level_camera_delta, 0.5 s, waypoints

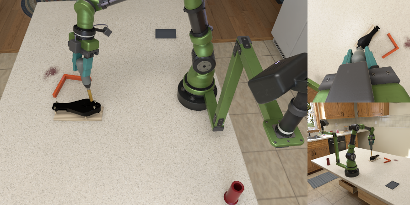R -249 639 680, -21 94 -27, -79 0 62, 38. Camera 891, 0 77 64, 100 0 0

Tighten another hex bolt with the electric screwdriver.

R505502492500500500491
